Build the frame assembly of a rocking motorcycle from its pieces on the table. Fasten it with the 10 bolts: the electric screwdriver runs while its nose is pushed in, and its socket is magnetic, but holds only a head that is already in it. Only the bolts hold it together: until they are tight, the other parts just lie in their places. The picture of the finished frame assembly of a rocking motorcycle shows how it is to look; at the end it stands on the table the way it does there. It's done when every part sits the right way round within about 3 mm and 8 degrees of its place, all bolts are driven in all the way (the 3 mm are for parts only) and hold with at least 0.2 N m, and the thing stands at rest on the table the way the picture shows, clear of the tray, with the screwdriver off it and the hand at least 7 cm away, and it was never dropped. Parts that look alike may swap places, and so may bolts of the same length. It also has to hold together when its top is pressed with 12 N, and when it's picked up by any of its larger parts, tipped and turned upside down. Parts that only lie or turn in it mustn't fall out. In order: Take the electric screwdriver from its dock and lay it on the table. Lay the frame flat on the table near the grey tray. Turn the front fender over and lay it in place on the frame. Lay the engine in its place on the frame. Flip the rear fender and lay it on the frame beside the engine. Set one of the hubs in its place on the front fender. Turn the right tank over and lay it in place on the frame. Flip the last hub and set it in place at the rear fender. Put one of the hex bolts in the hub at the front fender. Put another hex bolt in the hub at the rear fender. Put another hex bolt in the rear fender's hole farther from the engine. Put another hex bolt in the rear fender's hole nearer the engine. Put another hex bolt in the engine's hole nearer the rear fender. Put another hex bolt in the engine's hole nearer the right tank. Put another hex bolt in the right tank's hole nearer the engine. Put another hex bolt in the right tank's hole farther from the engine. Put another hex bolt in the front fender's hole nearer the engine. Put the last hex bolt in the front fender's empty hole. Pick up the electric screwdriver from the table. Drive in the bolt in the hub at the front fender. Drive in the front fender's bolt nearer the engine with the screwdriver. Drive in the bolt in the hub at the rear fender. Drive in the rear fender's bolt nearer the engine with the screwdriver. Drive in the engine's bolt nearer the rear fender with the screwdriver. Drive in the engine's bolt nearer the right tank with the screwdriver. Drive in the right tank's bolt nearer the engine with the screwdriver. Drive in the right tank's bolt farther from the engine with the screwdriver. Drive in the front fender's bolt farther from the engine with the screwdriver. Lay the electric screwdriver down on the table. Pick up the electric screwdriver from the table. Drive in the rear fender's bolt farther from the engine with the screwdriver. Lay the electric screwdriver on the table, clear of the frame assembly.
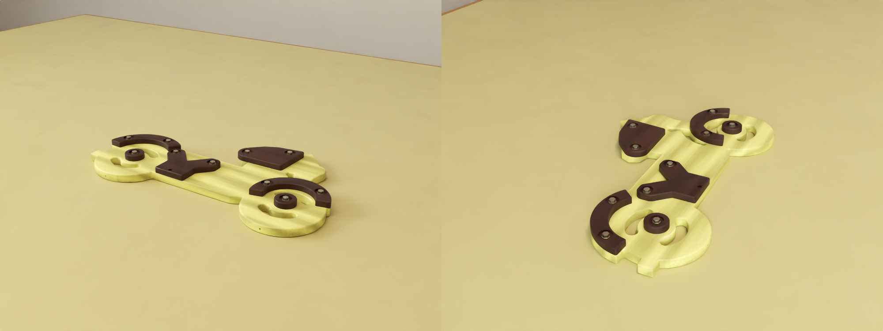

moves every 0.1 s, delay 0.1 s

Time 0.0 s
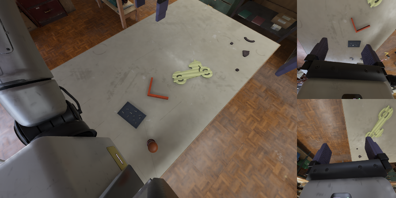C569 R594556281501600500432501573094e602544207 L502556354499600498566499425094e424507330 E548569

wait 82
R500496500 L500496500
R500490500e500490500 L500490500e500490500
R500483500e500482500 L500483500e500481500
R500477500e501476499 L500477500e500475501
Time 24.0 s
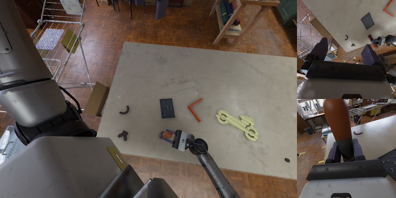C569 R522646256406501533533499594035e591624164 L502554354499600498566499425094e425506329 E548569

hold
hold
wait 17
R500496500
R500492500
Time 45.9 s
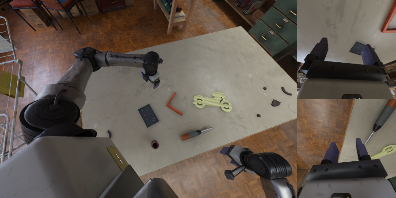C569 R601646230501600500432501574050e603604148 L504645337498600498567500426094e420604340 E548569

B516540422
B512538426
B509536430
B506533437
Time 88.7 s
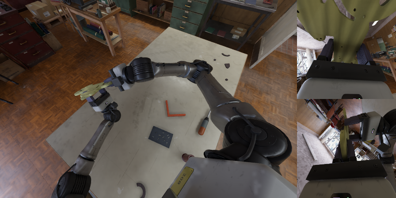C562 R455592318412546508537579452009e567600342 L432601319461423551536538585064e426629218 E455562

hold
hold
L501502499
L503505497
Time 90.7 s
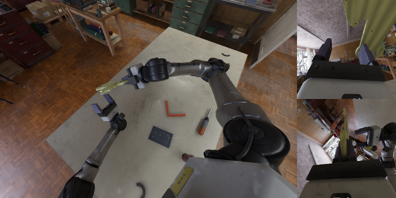C562 R475599326419555522536575445009e584596341 L439614310461423551536538585074e428635212 E455562

R549516520500512494500
R549516521500512494500
R548515521501512495500
R548515522501513495500
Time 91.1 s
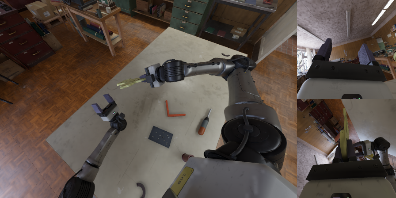C562 R496606335430562536532572439009e605588336 L439614310461423551536538585074e428635212 E455562

R548515522501513495500 L500501500
R549515522501513495500
R549515522501512495500
R549515521501512495500
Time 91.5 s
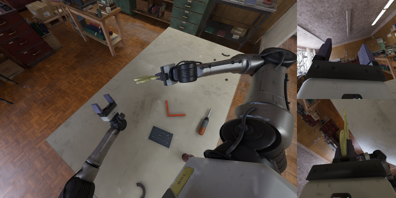C562 R516612344443566549525571434009e622573327 L439614310461423551536538585074e428635212 E455562

R549515521502513496500
R549514521503513496500e518469478
R549514521503513496500
R548513522502513496500
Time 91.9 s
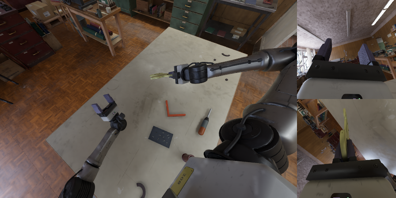C562 R540619355459567562516572433009e633554315 L439614310461423551536538585074e428635212 E455562

R548514521502513496500
R550514520503513496500
R550514519504513496500
R549513519503513496500
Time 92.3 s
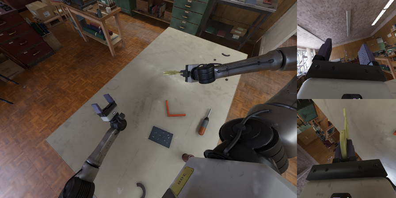C562 R559625362474567570509574433009e636548310 L439614310461423551536538585074e428635212 E455562

R549512520503513496500
R549513520503513496500
R549513520504513497500
R549513520504513497500
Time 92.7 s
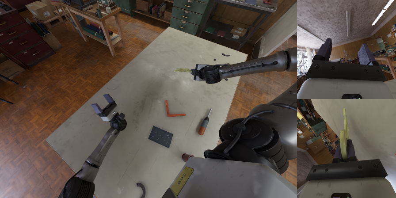C562 R580631371492565576500576435009e637545307 L439614310461423551536538585074e428635212 E455562

R550513520504512496500
R550512520504512496500e503507499
R549512520505513497500
R547513520505513497500
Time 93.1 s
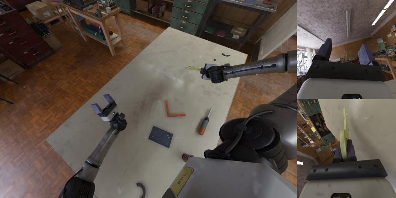C562 R601637380509560579493580440009e638547306 L439614310461423551536538585074e428635212 E455562

R548514520506512496500
R550513520506512497500
R551513520506512497500
R550513519506512497500
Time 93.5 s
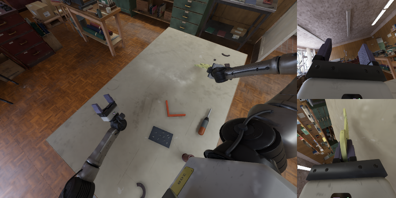C562 R622643389526553581486585449009e638551308 L439614310461423551536538585074e428635212 E455562

R548513518506512497500
R547513518507512496500
R547513518507512496500
R547514517507512497500
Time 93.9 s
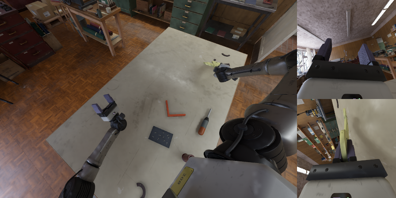C562 R644649397543544579483590460009e636559313 L439614310461423551536538585074e428635212 E455562

R547513516507511497500
R545512517507511496500
R538513516506509497500
R529516512505507498500
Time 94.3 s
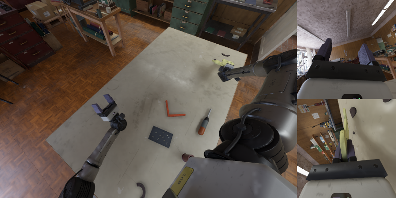C562 R665655405558533574482594473009e629573321 L439614310461423551536538585074e428635212 E455562

R519517507504505498500
R508517503
R501512500
R499505500
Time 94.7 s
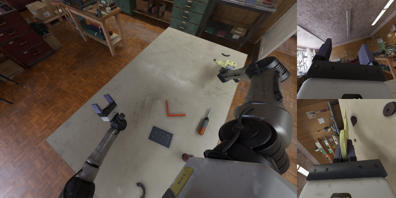C562 R670662407562530573482595476009e625582324 L439614310461423551536538585074e428635212 E455562

R500501500500500500500
hold
hold
hold
hold
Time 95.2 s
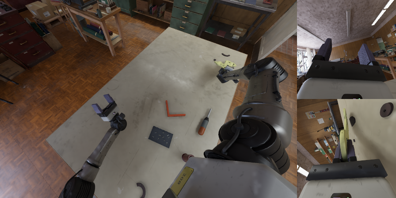C562 R670662407562530573482595476009e625582324 L439614310461423551536538585074e428635212 E455562

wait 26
R500502501
R500505501
R500508500
R500509499
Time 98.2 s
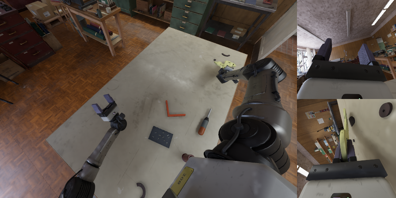C562 R670663407562530573482595476009e624584324 L439614310461423551536538585074e428635212 E455562

R499508498
R497506497
R495504495
R492502492
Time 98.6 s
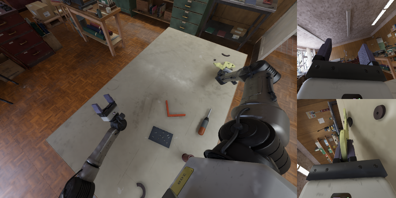C562 R670666406562528573483596478009e623587324 L439614310461423551536538585074e428635212 E455562

R488501487
R485501482
R483501479
R481501478
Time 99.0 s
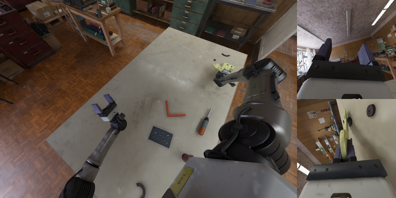C562 R665666401562528573483596478009e625583323 L439614310461423551536538585074e428635212 E455562

R481501477
R481501477
R481502477
R481502478
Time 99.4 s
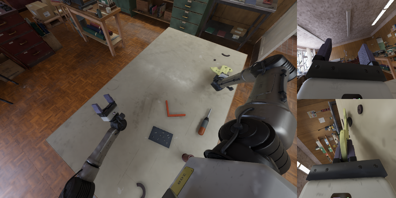C562 R657666392562528573483596478009e628577322 L439614310461423551536538585074e428635212 E455562

R481502479
R481501479
R481501479
R481501478
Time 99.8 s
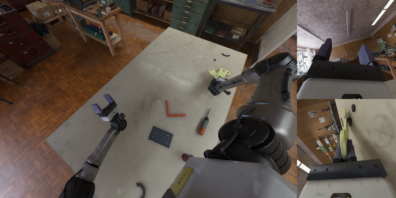C562 R649666383562528573483596478009e629574321 L439614310461423551536538585074e428635212 E455562

R481501478
R482501478
R482501478
R483501477
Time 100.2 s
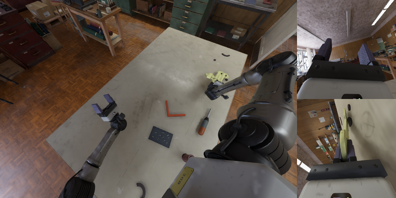C562 R641666373562528573483596478009e630573320 L439614310461423551536538585074e428635212 E455562

R482501478
R482502479
R481502479
R481502478
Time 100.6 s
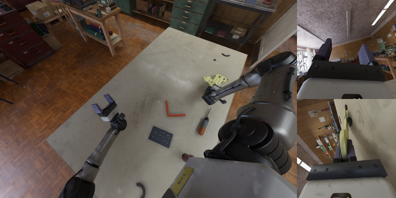C562 R634666364562528573483596478009e629573320 L439614310461423551536538585074e428635212 E455562

R481501478
R481501478
R480501478
R480502478
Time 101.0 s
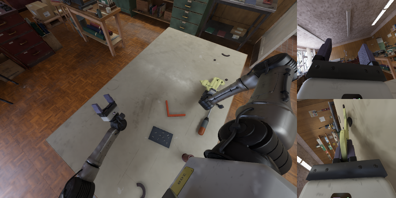C562 R626666355562528573483596478009e629576321 L439614310461423551536538585074e428635212 E455562

R480502478
R480502478
R480501479
R482501481
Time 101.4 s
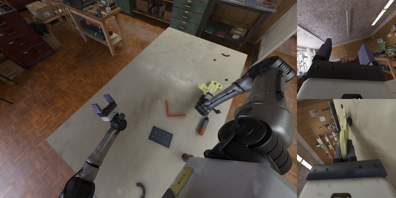C562 R617666345562527573484596478009e627580322 L439614310461423551536538585074e428635212 E455562

R486501485
R492502489
R496502494
hold
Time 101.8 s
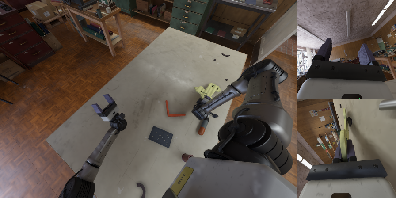C562 R611666339562528573484596478009e625584323 L439614310461423551536538585074e428635212 E455562

R499501499
hold
hold
hold
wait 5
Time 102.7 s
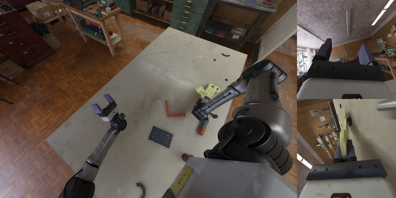C562 R611666339562527573484596478009e625584323 L439614310461423551536538585074e428635212 E455562

hold
hold
hold
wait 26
R500499500
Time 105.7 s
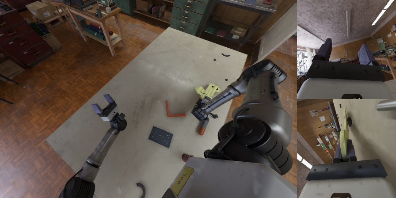C562 R611666338562528573484596478009e625584323 L439614310461423551536538585074e428635212 E455562

R501493500
R503485503
R506475511
R510474521501499499500
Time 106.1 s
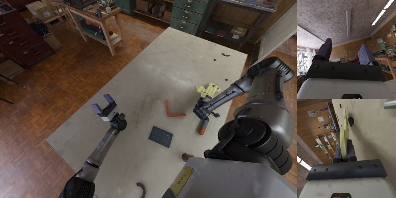C562 R612662339562531573482595475009e627580322 L439614310461423551536538585074e428635212 E455562

R515484535501498499500
R518494545501498500500
R519497549501498500500
R519497550
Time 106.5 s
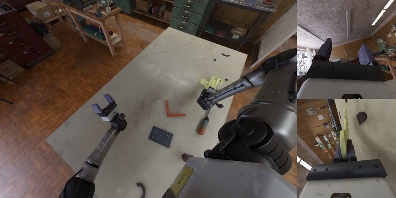C562 R618657355560530574482595475009e630570320 L439614310461423551536538585074e428635212 E455562

R519497550501498499500
R519498550
R519498549500498500500
R519499548500498500500
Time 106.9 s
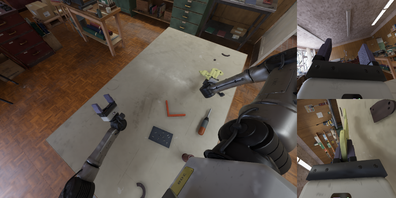C562 R626656376558530576483595475009e631567319 L439614310461423551536538585074e428635212 E455562

R520498548501498500500
R520499548501498500500
R520499549500498499500
R520499548500498499500
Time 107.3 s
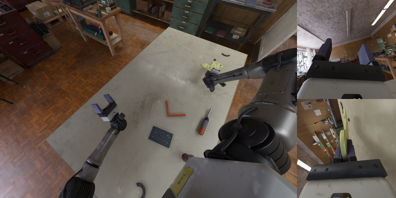C562 R635655397556530577484595474009e630570320 L439614310461423551536538585074e428635212 E455562

R519499547501498500500
R517502542
R514508534501499500500
R509513523
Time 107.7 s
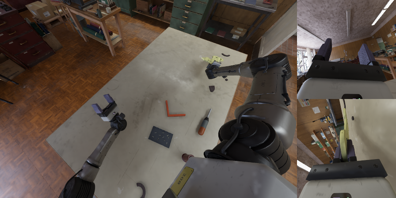C562 R643656416554530579484595474009e625578324 L439614310461423551536538585074e428635212 E455562

R504515510
R501513501500500499500
R500508499
R500503500
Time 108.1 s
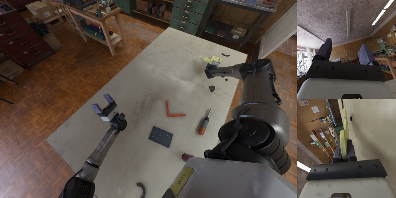C562 R645661420553530579485595474009e621586326 L439614310461423551536538585074e428635212 E455562

hold
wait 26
R500501500
R501504500501500500500
R501507500
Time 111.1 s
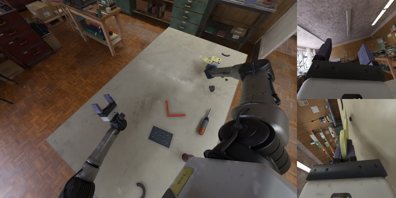C562 R645662420554530579485595474009e620587326 L439614310461423551536538585074e428635212 E455562

R500508500
R499508500501500500500
R499507499
R498505497
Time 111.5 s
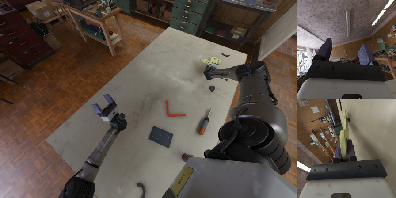C562 R645665420554530579484595475009e619589326 L439614310461423551536538585074e428635212 E455562

R496503494
R492502489
R489502485
R487501481
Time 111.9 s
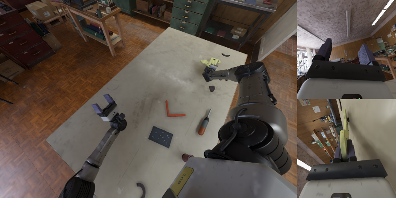C562 R643666417554528580486596476009e619589326 L439614310461423551536538585074e428635212 E455562

R485500478
R484500477
R485500478
R485500478
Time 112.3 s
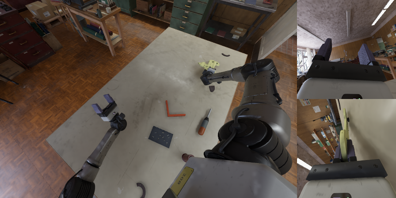C562 R636666407554528580486596476009e623583324 L439614310461423551536538585074e428635212 E455562

R484500478
R484501478
R485501479
R485501478
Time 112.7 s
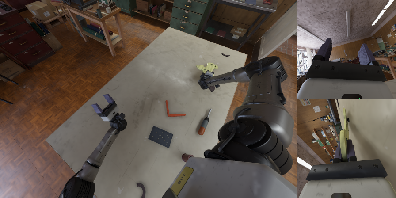C562 R630666399554528579485596476009e625581324 L439614310461423551536538585074e428635212 E455562

R485501477
R486501477
R486501478
R485500478
